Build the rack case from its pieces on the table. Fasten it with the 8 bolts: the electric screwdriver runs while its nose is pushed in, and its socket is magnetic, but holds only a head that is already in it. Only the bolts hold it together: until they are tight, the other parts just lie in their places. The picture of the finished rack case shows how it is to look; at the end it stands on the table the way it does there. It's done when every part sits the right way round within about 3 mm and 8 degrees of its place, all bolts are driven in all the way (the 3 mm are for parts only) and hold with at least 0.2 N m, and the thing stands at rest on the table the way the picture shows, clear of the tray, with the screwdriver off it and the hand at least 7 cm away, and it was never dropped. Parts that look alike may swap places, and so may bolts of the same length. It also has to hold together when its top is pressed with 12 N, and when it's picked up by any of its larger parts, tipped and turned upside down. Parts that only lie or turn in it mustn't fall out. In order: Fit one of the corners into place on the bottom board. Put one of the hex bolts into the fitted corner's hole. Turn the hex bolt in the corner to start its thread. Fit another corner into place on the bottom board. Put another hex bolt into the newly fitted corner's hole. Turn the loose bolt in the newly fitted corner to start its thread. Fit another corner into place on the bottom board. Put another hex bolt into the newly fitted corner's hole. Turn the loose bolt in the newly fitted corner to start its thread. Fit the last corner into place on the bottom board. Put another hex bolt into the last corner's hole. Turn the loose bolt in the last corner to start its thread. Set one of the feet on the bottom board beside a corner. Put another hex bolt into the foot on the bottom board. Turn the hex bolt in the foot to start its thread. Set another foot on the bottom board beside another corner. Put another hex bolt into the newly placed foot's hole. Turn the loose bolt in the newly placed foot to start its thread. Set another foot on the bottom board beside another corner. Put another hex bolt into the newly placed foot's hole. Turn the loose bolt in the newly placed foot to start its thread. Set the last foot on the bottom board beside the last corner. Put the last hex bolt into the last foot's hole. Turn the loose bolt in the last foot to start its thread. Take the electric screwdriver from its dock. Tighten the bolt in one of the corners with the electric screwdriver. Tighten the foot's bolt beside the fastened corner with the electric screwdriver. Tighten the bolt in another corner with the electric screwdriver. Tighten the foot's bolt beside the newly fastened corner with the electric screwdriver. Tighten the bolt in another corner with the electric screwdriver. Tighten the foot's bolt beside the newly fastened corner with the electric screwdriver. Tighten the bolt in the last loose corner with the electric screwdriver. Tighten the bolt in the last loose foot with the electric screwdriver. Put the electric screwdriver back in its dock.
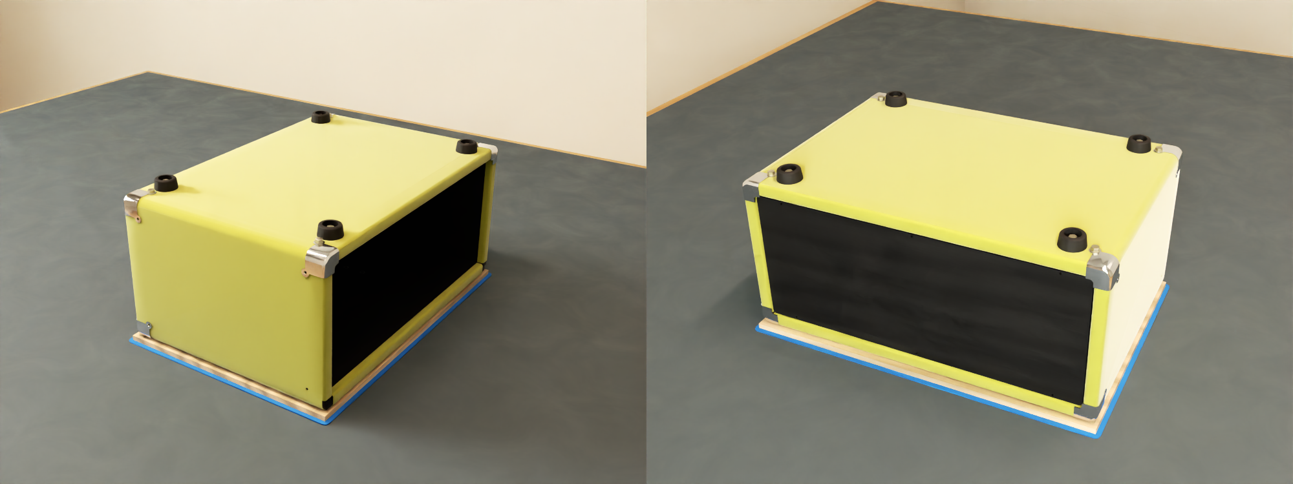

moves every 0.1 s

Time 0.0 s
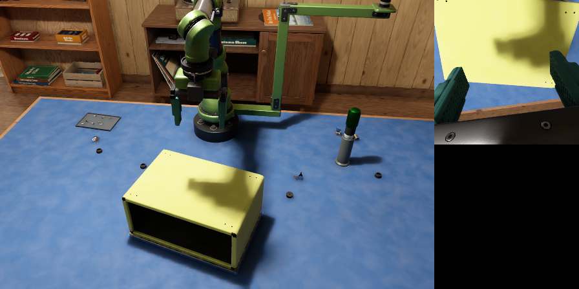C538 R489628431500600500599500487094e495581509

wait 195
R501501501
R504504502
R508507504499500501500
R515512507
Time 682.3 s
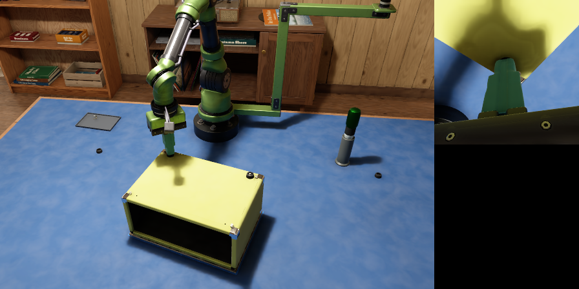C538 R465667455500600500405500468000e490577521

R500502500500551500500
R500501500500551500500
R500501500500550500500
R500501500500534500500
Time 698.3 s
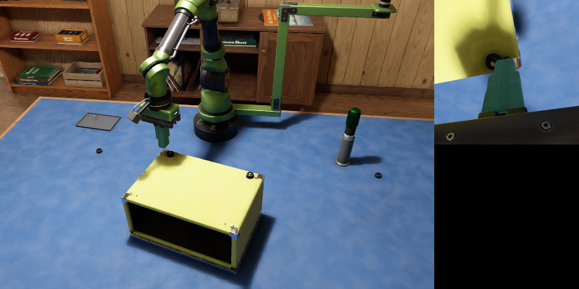C538 R460663457500600500409500541000e491577523

R462506520500491500500
R459513524500491500500
R459518528500491500500
R461521531500490501500
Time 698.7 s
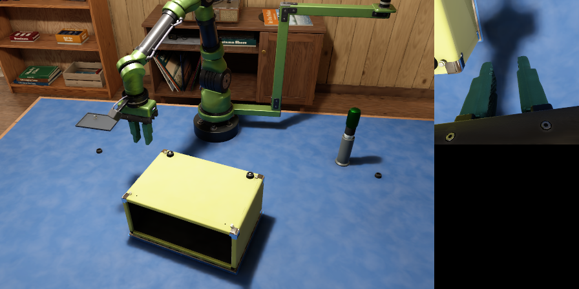C538 R443667468500600500404500528027e487577523

R462522531500490501500
R462522531500490500500
R461522531500490500500
R461523530500491501500
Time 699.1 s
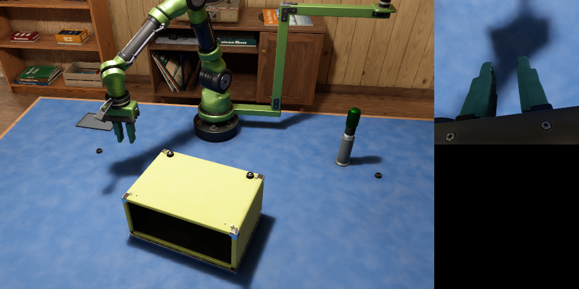C538 R426677482500600500401500513027e480579520

R460524529500491501500
R458525529500490501500
R458524528500490501500
R460523527500490500500e465515499
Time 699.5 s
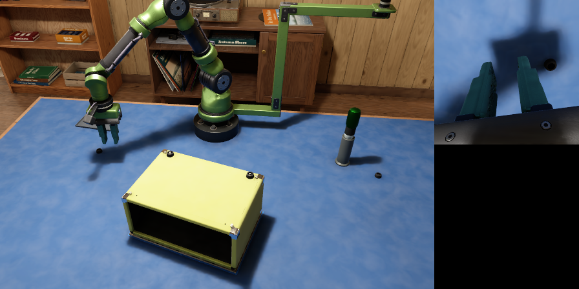C538 R411687493500600500400500501027e467584517

R464520524500491500500
R470518520500493501500
R479516514500495501500e483512495
R486514510500497501500
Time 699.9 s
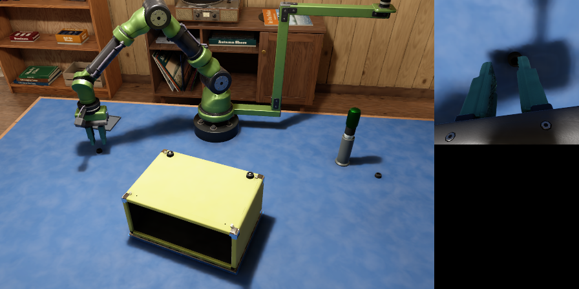C538 R396696504500600500401500488027e456591517

R493510505e494507492
R497506502500499500500
R499503499
R500501500
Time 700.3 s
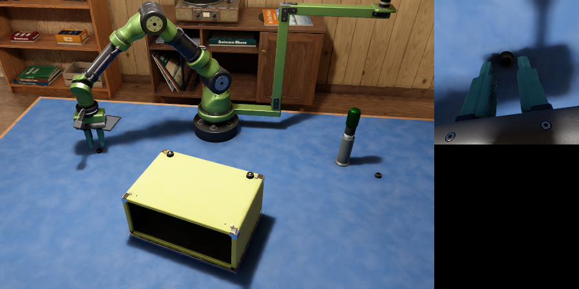C538 R394699505500600500401500486027e453593515

hold
hold
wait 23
R500502500
R500510499
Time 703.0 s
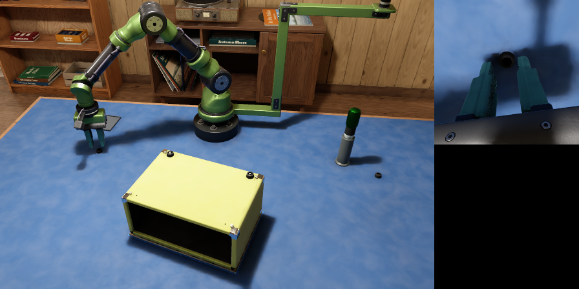C538 R394700505500600500401500486027e453593515

R500517499
R500516500
R500510501
R500505501
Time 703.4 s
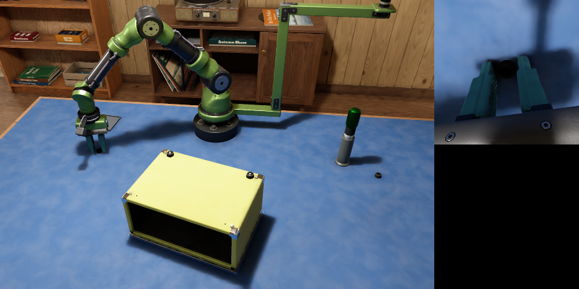C538 R394706505500600500401500486027e451596514

R500502500
hold
hold
R500500500500500500490
hold
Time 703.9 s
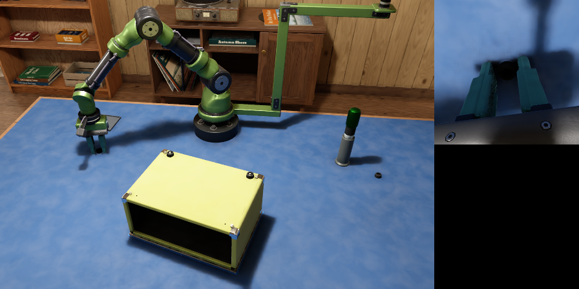C538 R394706505500600500401500486026e450596514

hold
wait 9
R500499500
R500498500
R501495498
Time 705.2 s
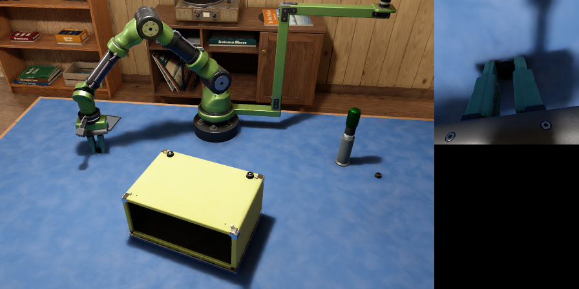C538 R394706505500600500401500486020e450596514

R503491494500498501500
R508487488500496500500
R515484478500493500500
R520481470500490500500
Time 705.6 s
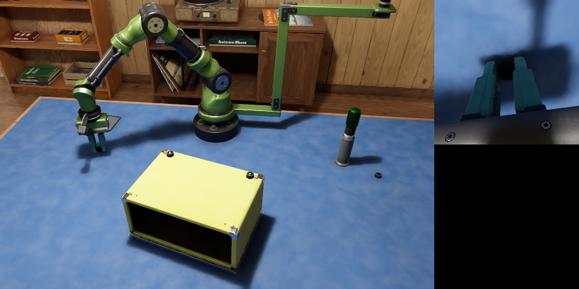C538 R398701500500600499402499480020e455592513

R524479463500487500500
R526478459500486499500
R527477458501486499500
R527476458500486500500
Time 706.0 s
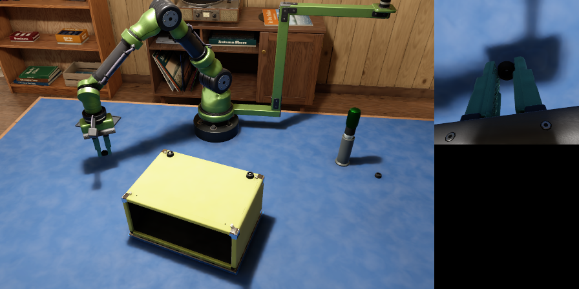C538 R408691483500600500408500461020e465588510

R527477457500486500500
R526479457500486500500
R525480457500486500500
R526479458500486499500
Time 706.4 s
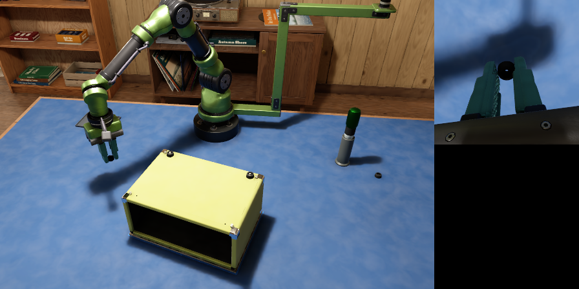C538 R419681464499600500418500442020e472586507

R526478459500486499500
R527478459499485500500
R527478459499486500500
R527478458500486500500
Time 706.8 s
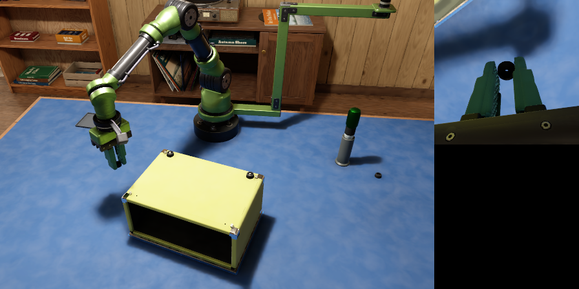C538 R430672445500600499433499426020e475587503

R527479457500486500500
R527481457500486500500
R526484458500486500500
R523487462500487499500
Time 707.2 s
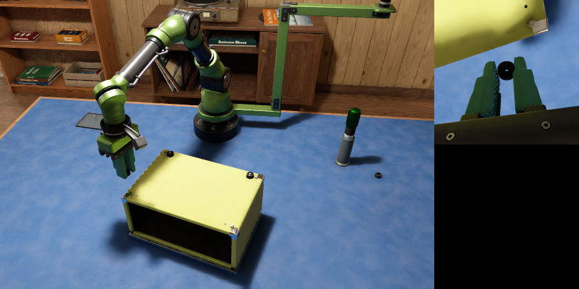C538 R442663426500600500450500413020e477592494

R519491469499490499500
R515495476499492500500
R509499484500495500500
R505502491500497500500
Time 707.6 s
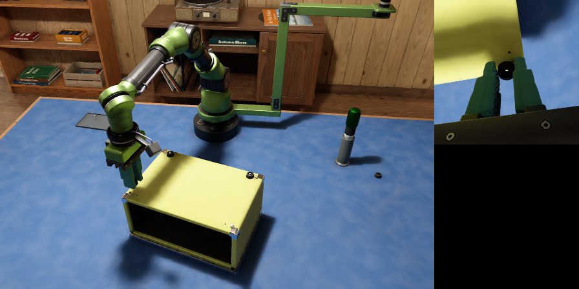C538 R448661415501600500461500408020e478598487

R502503497
R501502499
hold
hold
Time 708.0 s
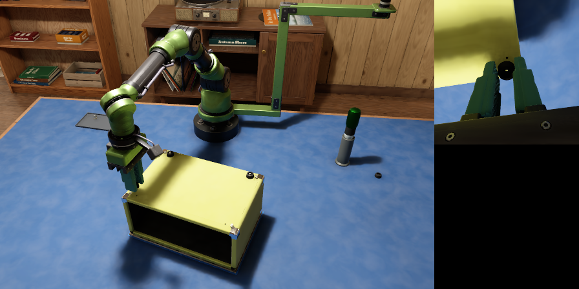C538 R449661414500600500462500408020e478598486

hold
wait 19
R500508500
R500519500
R499520500
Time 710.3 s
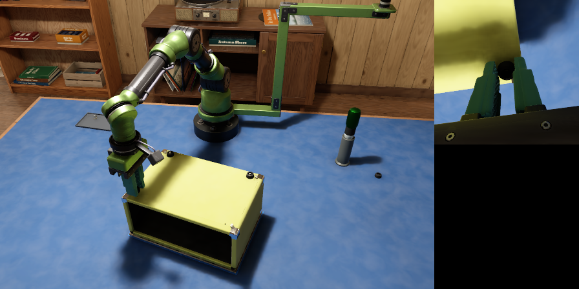C538 R449667414500600500462500408020e478598486

R499513500
R500507500
hold
R500501500
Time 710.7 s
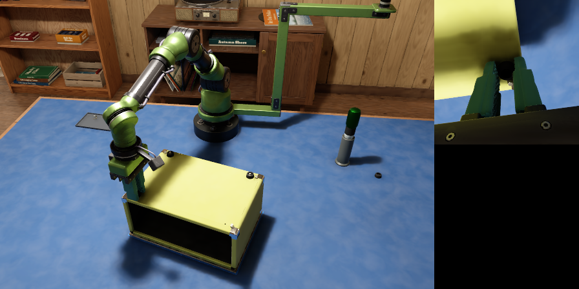C538 R448669414500600500462500408020e477599486

hold
hold
hold
hold
R500500500500500500507
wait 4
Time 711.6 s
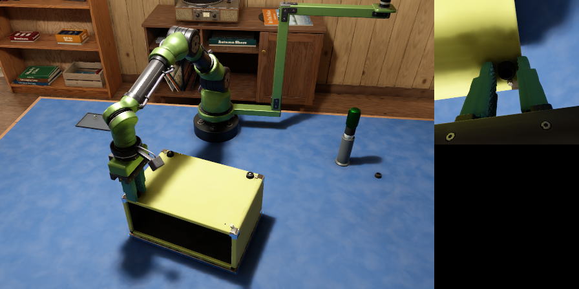C538 R448669414500600500462500408027e477599486

R500498500
R501496500
R501493500
R500491500
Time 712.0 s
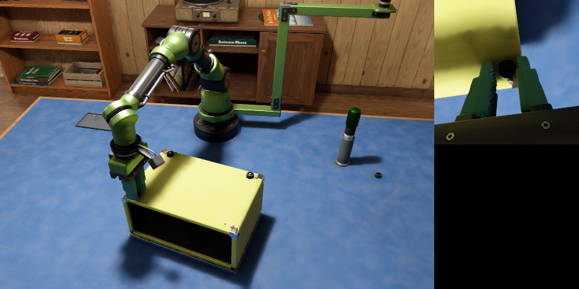C538 R449668415500600500462500408027e478599486

R497486501
R493481503
R494485503
hold
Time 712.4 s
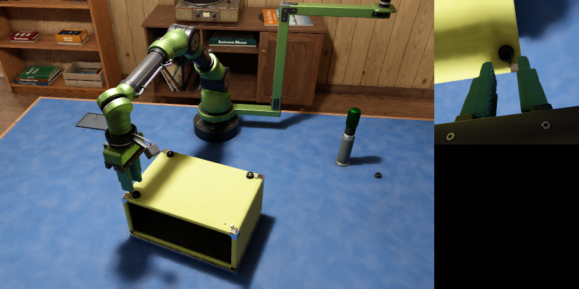C538 R447661415500600500462500408027e477598487

hold
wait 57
R499500500
R499499501
R498498503500499500500
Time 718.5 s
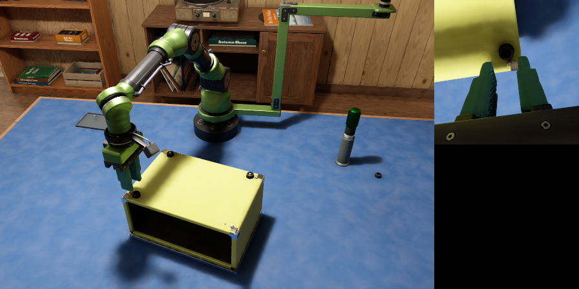C538 R447661416500600500462500407027e477598487

R495498509500498500500e496493509
R492500516500497500500
R488503527500496500500
R484506536500495500473
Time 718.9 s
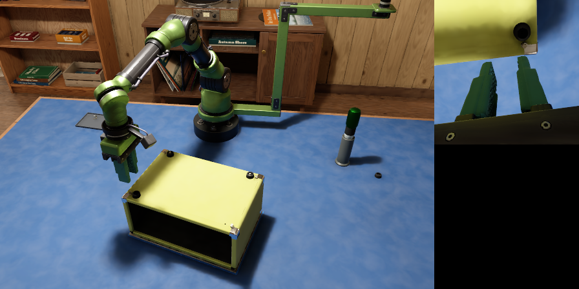C538 R442662425500600500467500406027e476593493

R479508543500494500500
R477510547500493500500
R477511548500493500500
R478512547500493500500
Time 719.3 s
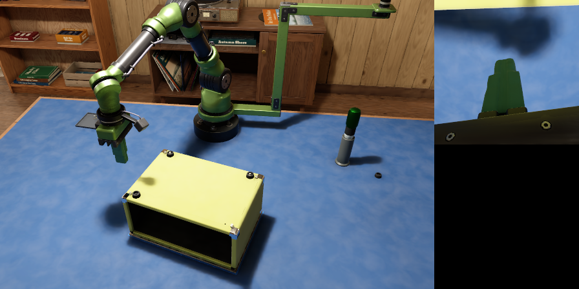C538 R433666445501600499477499403000e476586505

R477514546500492500500
R474515545501492500500
R470514543501493501500
R467513541500493501500
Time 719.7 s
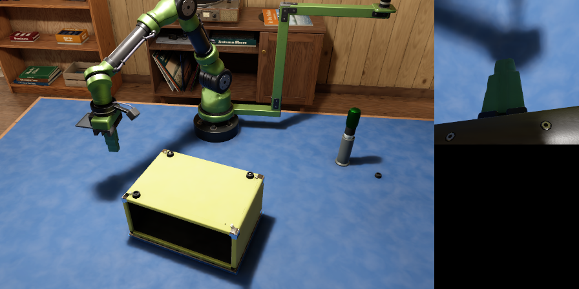C538 R422672465500600499489499401000e474583513

R466512540500492500500
R466512541501493500500
R467513543501493500500
R469514545500493500500
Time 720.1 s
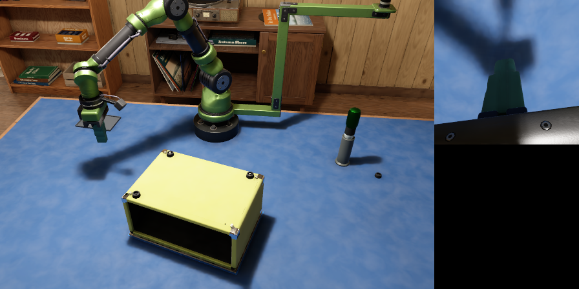C538 R407678484501600500500500400000e468584517

R472514547500493500500
R475512548500493501500e490503506
R479512550500493501500e493503501
R482512551500493500500e492504499
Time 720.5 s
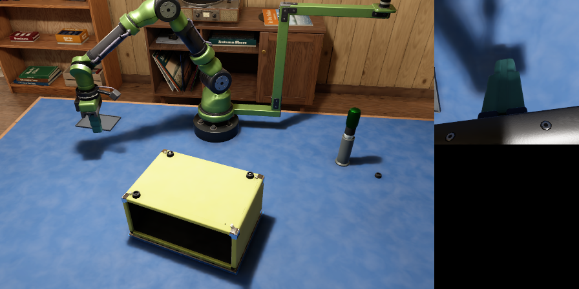C538 R398684505501600499510499401000e463585520

R485513551500493500500e490505499
R487513551501493501500e489506499
R489513551501492501500e488507499
R490513551500492500500e485509499
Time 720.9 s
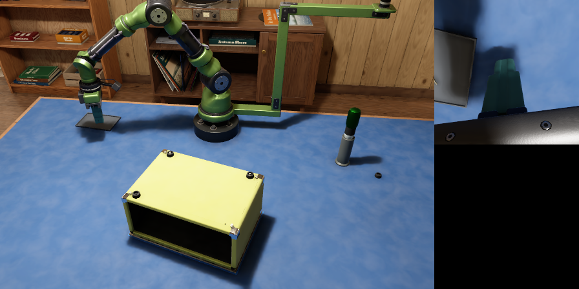C538 R393689528500600500521499402000e458588520

R489513551500493500500e481513500
R486513551501492501500e477517501
R483513549501492501500e473521501
R482512546500493500500e472524503
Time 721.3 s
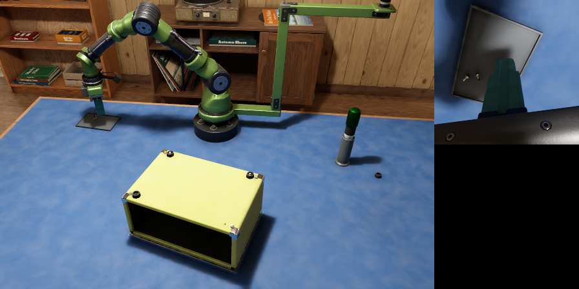C538 R387695549500600500532500405000e448595520

R483511539500494500500e474524504
R486511531501495501500e479522503
R490511521501496501500e484518500
R494509512e489515497
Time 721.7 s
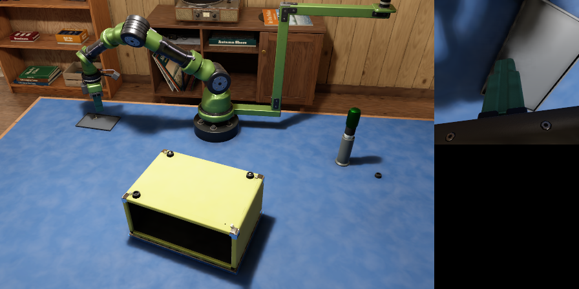C538 R382700562500600500538500408000e438605522

R497506506500499500500
R499504502e496506496
hold
hold
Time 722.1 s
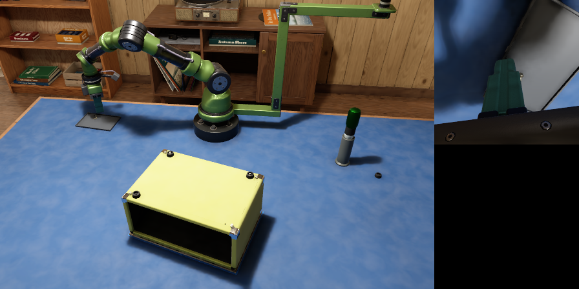C538 R381701562500600500539500408000e436608520

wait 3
R500501500
R500504500
R500508500e497507495
R500509500
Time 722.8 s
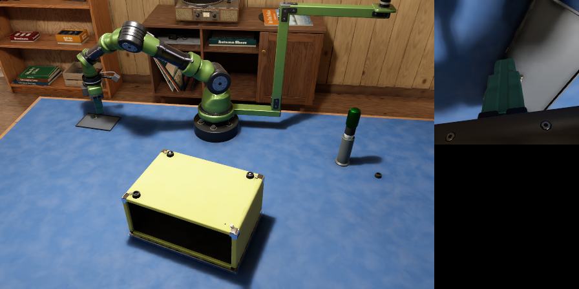C538 R381703562500600500538500408000e435609520

R500508499e496508494
R500505500
hold
R498500500
